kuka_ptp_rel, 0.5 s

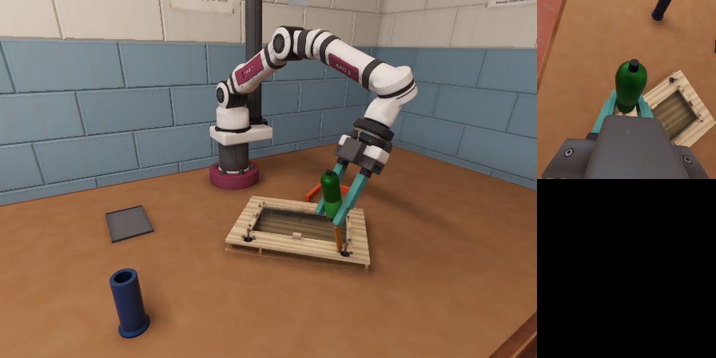R joints -6 56 54 -55 91 70, 533 -55 153, -1 -47 -88, -99 -12 8, 32. Camera 873 -397 426, -78 48 -40, 52 86 2

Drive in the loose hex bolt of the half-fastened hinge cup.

PTP_REL {A1 -5.63, A2 -2.06, A3 5.52, A4 -9.00, A5 0.14, A6 10.31}
GRIP(0.0)
